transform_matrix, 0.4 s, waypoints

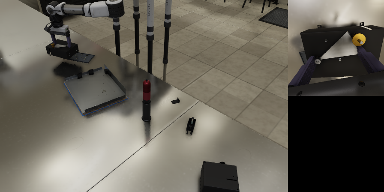R 674 -137 124, 0 0 -100, 32 -95 0, 88. Base. Camera 1540 1041 856, -64 -42 -64, -55 84 0
matrix: 0.947 0.320 0.002 0.674 0.320 -0.947 -0.003 -0.137 0.001 0.003 -1.000 0.124; gripper: 0.088
base: 0.000 0.000 0.000

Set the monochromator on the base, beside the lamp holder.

matrix: 0.999 0.048 0.011 0.726 0.048 -0.999 0.000 0.005 0.011 0.000 -1.000 0.144; gripper: 0.078
